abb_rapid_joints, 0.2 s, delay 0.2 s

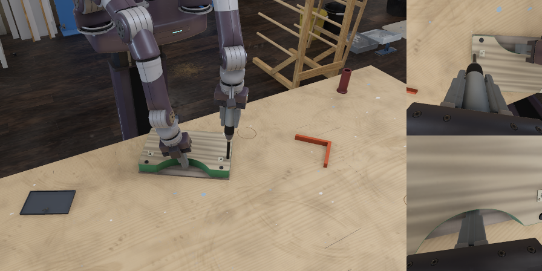R joints -9 69 32 63 55 22 -14, 460 -57 35, 0 30 -95, 48 83 27, 0. L joints -14 59 7 80 -1 37 152, 522 78 202, -3 2 -100, -67 -74 1, 32. Torso joints 845. Base. Camera 1332 -429 899, -70 36 -62, 46 89 -1
T_ROB_R: MoveAbsJ [-9.2,68.9,32.4,62.9,54.8,21.6,-14.1], vmax, fine, tool0;
T_ROB_R: g_MoveTo 0.0;
T_ROB_L: MoveAbsJ [-13.7,58.5,6.5,79.6,-1.0,37.1,152.4], vmax, fine, tool0;
T_ROB_L: g_MoveTo 31.8;
Set_torso [845.2];
Set_base [0.0,0.0,0.0];

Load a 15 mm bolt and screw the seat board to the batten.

T_ROB_R: MoveAbsJ [-9.6,69.7,32.3,62.8,54.5,22.0,-13.8], vmax, fine, tool0;
T_ROB_L: MoveAbsJ [-13.8,59.0,7.1,79.7,-1.4,35.2,152.9], vmax, fine, tool0;
T_ROB_L: g_MoveTo 22.1;
Set_base [-0.1,0.0,0.0];
